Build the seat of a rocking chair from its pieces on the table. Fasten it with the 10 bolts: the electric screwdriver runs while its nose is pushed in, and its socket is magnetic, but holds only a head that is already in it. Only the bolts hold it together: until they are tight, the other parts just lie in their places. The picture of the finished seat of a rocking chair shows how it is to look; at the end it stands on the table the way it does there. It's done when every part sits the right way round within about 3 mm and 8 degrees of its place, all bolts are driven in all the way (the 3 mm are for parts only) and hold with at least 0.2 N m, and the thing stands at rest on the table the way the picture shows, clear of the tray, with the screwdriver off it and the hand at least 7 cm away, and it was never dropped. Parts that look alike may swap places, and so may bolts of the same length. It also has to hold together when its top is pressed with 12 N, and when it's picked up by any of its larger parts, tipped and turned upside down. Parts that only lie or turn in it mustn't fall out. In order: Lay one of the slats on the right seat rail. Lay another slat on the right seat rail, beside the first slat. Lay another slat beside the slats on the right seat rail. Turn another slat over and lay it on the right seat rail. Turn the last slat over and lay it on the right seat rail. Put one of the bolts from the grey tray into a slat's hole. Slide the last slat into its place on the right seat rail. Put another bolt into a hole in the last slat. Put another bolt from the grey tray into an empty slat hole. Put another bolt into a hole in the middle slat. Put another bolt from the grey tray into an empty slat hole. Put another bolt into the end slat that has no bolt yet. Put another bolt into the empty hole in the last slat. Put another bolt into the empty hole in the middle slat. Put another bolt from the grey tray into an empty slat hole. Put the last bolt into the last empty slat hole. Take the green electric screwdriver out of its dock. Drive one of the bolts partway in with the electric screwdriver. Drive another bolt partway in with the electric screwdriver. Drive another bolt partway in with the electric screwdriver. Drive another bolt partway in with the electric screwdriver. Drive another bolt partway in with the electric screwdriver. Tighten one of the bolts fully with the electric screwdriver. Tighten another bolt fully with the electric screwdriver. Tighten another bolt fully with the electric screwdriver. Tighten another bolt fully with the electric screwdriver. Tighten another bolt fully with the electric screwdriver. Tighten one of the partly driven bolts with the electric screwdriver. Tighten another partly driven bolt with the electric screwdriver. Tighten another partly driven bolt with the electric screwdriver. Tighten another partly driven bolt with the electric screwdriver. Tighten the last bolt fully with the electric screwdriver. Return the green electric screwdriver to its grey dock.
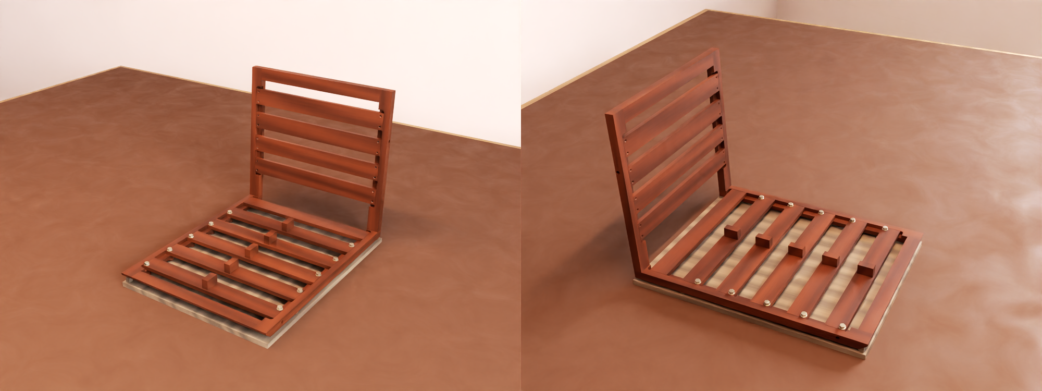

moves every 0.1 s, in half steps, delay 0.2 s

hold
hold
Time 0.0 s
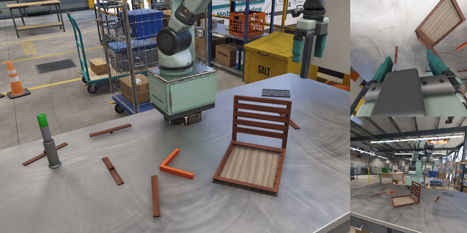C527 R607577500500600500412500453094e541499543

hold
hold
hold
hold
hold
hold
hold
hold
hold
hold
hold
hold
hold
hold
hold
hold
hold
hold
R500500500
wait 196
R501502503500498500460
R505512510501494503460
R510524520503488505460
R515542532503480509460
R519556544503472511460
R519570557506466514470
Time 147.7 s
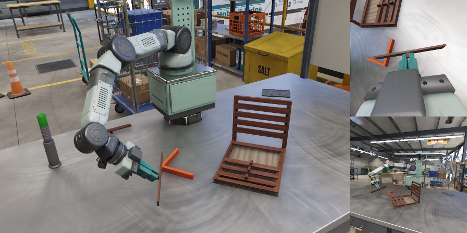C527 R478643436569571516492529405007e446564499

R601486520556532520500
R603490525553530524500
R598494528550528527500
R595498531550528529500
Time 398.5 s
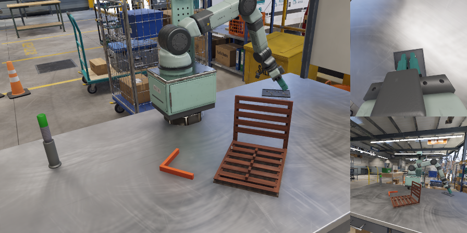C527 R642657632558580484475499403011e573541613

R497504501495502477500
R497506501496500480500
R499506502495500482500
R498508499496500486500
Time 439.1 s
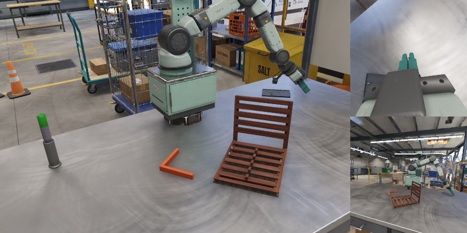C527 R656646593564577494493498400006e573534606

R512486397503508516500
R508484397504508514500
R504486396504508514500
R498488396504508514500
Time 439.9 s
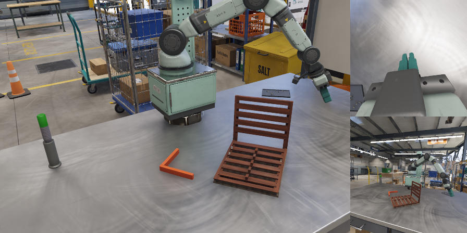C527 R658640548544589492481500402006e575530563

R476494400506508513500
R471492402506508513500
R468492399506508513500
R466494403507506511500
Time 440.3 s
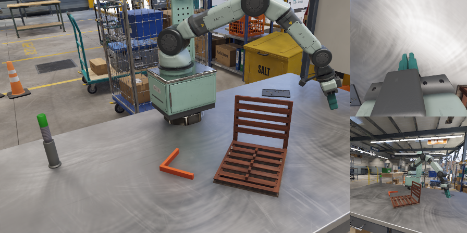C527 R654639526535593494475503403006e572532546

R464494402507506511500
R458496402507508511500
R452500407507508511500
R448500407507508511500
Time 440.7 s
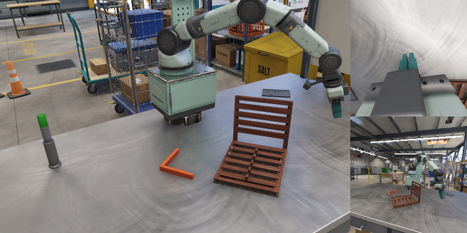C527 R646637504527596497470506405006e567536532

R445500409507508511500
R442500414507506511500
R439502417507506511500
R434502420507508511500
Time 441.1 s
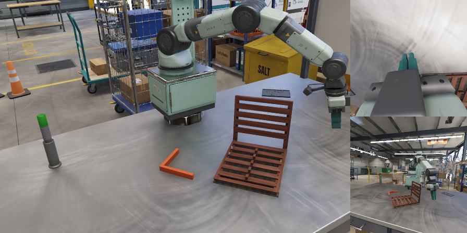C527 R634637484519598501464508407006e561541521

R429502422507508511500
R423502427507506511500
R419504434509504511500
R413508436508506513500
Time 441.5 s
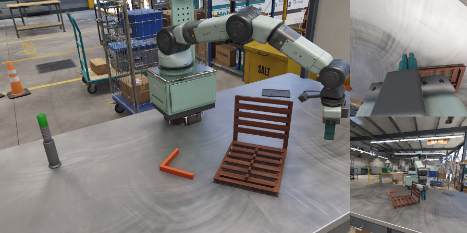C527 R619637466511599506458510410006e555547512

R411512444508506515500
R409518458507502517500
R406526474506500521500
R415538496504496527500
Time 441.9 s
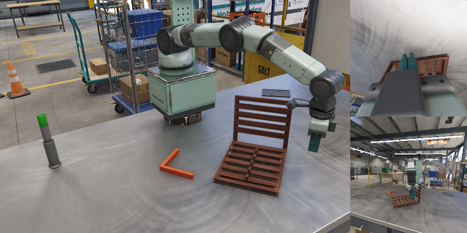C527 R600639453501599512454511412006e548554504

R437550519501492528500
R464552533496490524500
R483550532496492518500
R495540522497494510500
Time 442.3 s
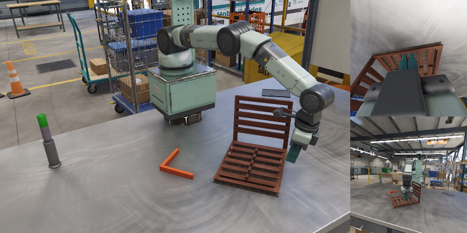C527 R584648454482597514456505410006e546557502

R499528510
R501516504499500502500
R502508501499500502500
hold
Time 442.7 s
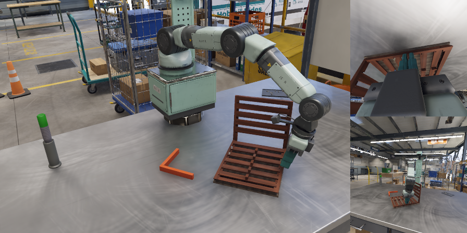C527 R582656458475596511459500409006e550559505

hold
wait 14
R499500502
R498500506
R494502506
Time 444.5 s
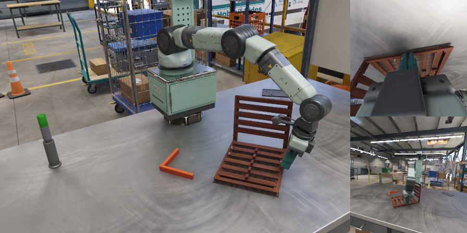C527 R583657458475596511459500409006e550560505

R492504506
R492504504
R495504503
hold
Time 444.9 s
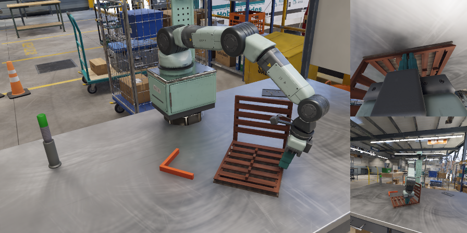C527 R582657459475596511459500409006e550558505

R500502500
R500504500
hold
R500504500
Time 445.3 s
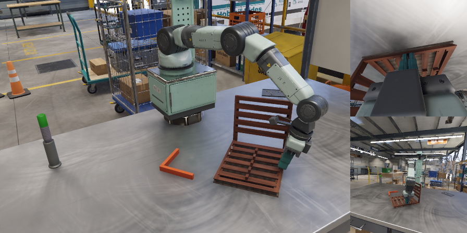C527 R581658459475596511459500409006e550558505

hold
R500502500
R500502500
hold
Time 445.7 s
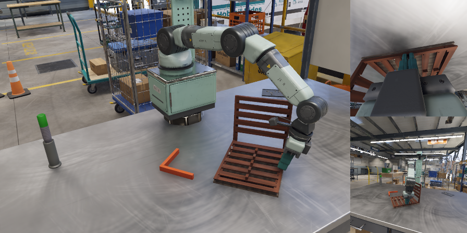C527 R581658459475596511459500409006e550559505

R501500503
hold
R500498500
hold
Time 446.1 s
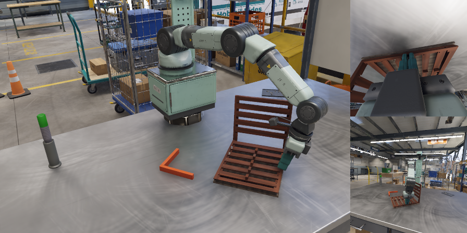C527 R581659460475596511459500409006e550559505

R499500497
hold
hold
R502500501
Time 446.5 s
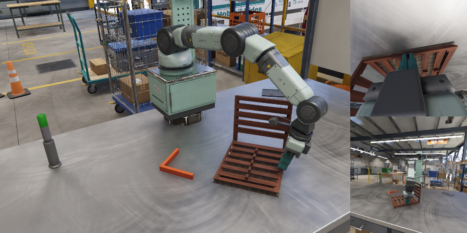C527 R581659459475596511459500409006e550558505

hold
R502502501501500503500
R500502500503500505500
R500502500502500507500
R502502501504500508500
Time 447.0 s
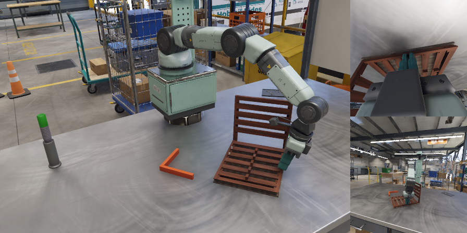C527 R581659460474596512459500409006e550560505

R502502501504500508500
R501500503502500507500
R499500502
R500502500
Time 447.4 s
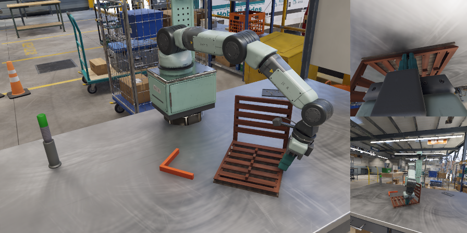C527 R581659459469594514459500409006e552566505

R499504497
hold
R498502499
hold
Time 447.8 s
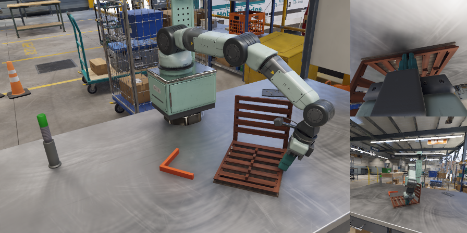C527 R582659460467593514459500409006e552567506

R500502500
R500502500
hold
hold
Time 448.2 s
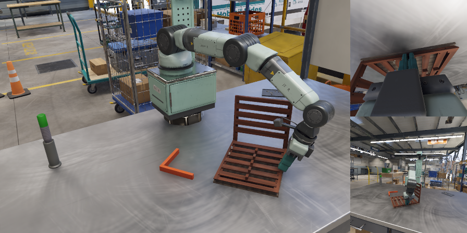C527 R581660460467593514459500409006e552567506

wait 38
R500500500502500501505
hold
hold
hold
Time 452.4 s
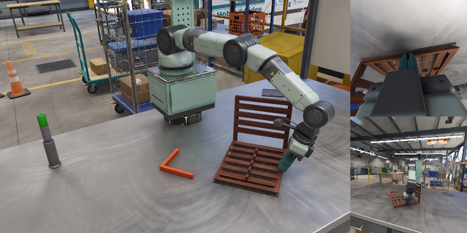C527 R581660460467593515459500409006e552568506

hold
R500492500
R500480500
R509464505499498497500
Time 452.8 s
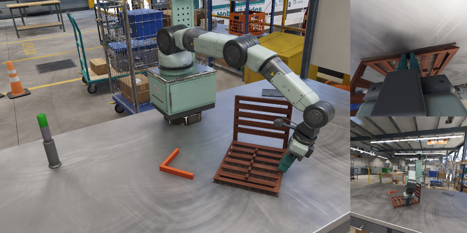C527 R581660460467593515459500409011e552568506

R522452518499494497500
R543448535497488495500
R561452551497484491500
R569462565497482489500
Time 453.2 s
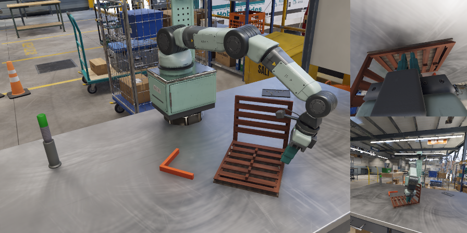C527 R585651462468594513462500407011e553561507

R568470570497480489500
R566476574497480489500
R566480576499480489500
R565484580499480489500
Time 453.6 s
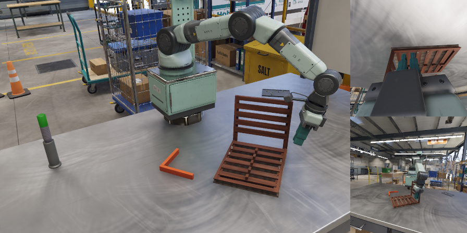C527 R599643477475597506476500403011e558547515

R565486586499478489500
R558488586499478489500
R555490589500478487500
R554492593502478488500
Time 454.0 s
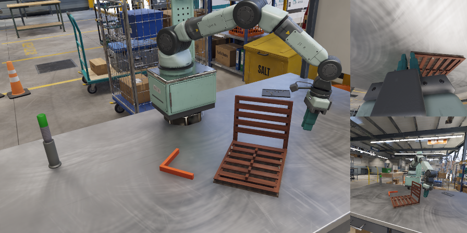C527 R613640494482598502492501400011e563539524

R550496592501480490500
R547498595502480488500e512482533
R541498595502480488500
R536496596502478488500
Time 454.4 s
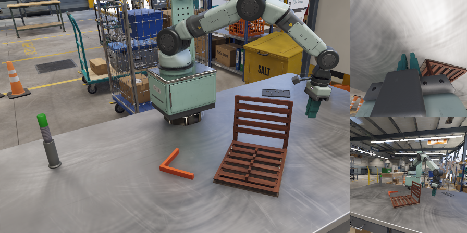C527 R625639515491600500508501400011e566533533

R532494595502478488500
R529494600504478489500
R526496603503478490500
R522498608504478489500
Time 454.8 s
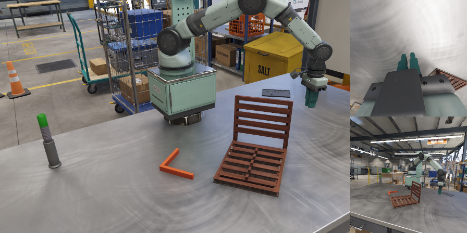C527 R632638536500600501525501403011e568529542

R516500606504480489500
R512500607506478489500
R510500606506478489500
R504500604506478489500
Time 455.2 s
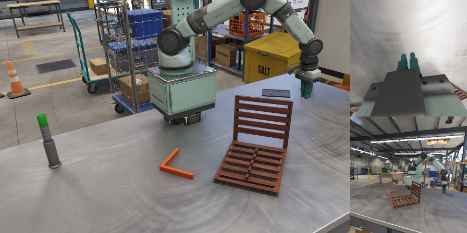C527 R637638560507600504540501408011e570526551

R498498609508478490500
R493498605508478490500
R488500603508478490500
R484504602508478490500
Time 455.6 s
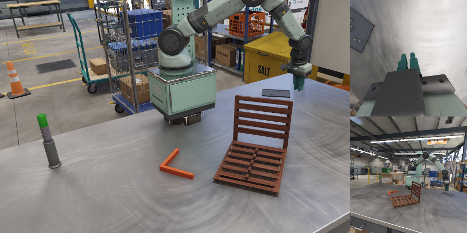C527 R637637583514598511555501417011e571524559

R483506606508478490500
R478508606508478490500
R472510605509478490500
R469516601511478491500
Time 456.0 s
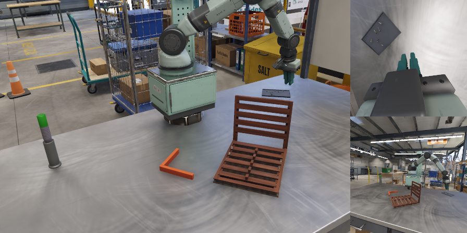C527 R633638606519596519568501427011e572523567

R469522597511478491500
R468532584512482489500
R473544565512486489500
R483552539511492491500
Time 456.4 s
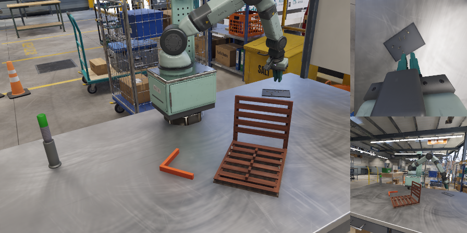C527 R627642628522593530580501439011e574524576

R496552513
R503544497503500497500
R504530495
R501516496
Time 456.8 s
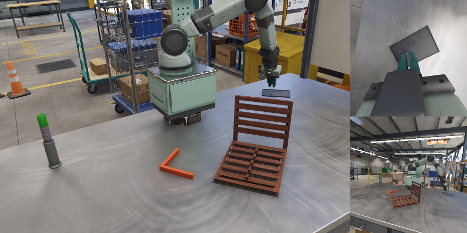C527 R624653634525590537583500444011e577532581

R501506498
hold
hold
hold
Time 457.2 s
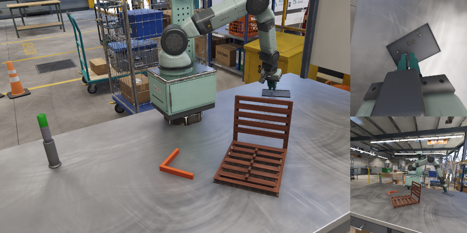C527 R624656634526589537582500443011e579535581

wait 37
R500500500502500501500
R500502500506500496500
R503504499511500491500
R501506496516500488500
R501506498521498488500
R500506500521498486500
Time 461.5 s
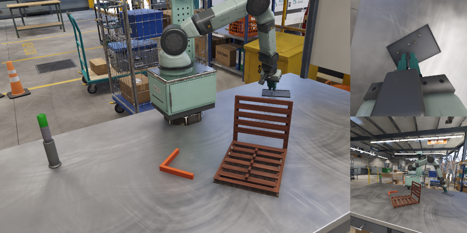C527 R624657634528587541582500443011e579536579

R499506497521500486500
R499504497521500486500
R499504496519498485500
R499504497519498487500
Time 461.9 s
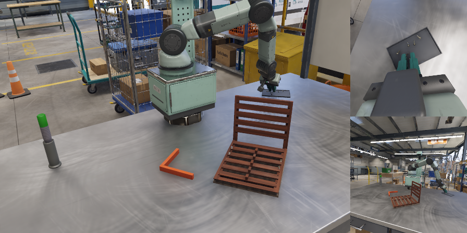C527 R624658633536576554583500444011e581542568

R498506499516500490500
R500508500511500493500
R500508500506500496500
R500508500
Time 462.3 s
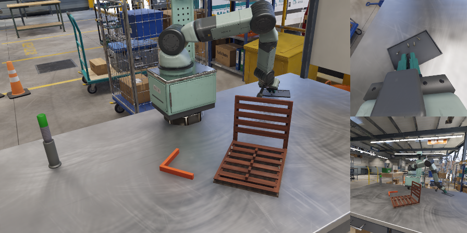C527 R624659633542564564583500444011e582551558

R500506500
R500506500
R501506498
R500504500
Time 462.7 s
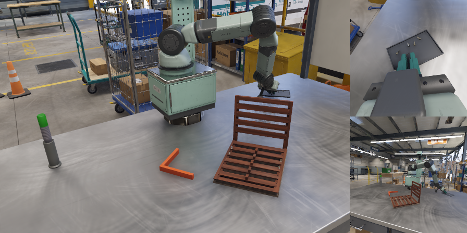C527 R624661633544562565583500445011e582554557

R500502500
R500502500
R500502500
R500502500
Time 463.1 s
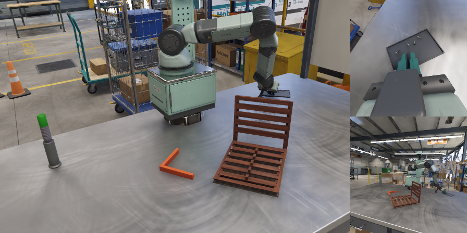C527 R624662633543562565583500445011e582555557

R500502500
R500504500
R500500500
hold
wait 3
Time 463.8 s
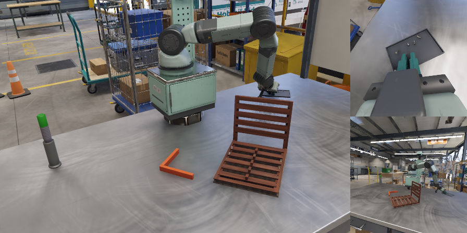C527 R624662633544562565583500444011e582555557

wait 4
R500502500500500500496
hold
R500502500500500500496
R500502500500500500497
hold
hold
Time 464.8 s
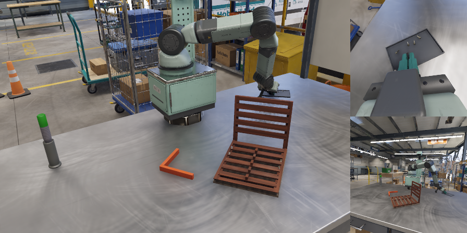C527 R624662633544562565583500445007e582555557

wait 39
R500496500
R500484500
R508468490497502501500
R522456471493508502500
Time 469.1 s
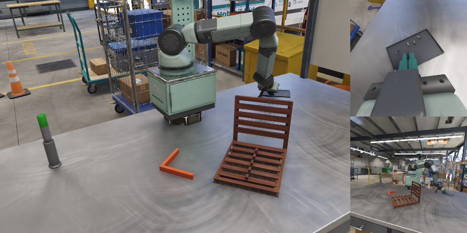C527 R624661633544562565583500445006e582555557

R537452451486514504500
R549458432481518506500
R558464418479522508500
R556470411476524509500
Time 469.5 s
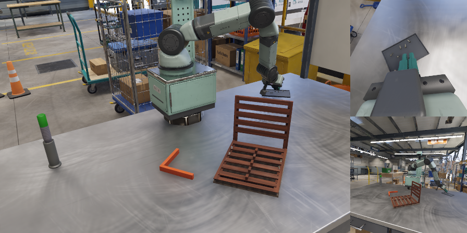C527 R630652625547568557579497438006e580544557

R553472408476524509500
R551476401478524510500
R543480398479524512500
R537482399479524512500
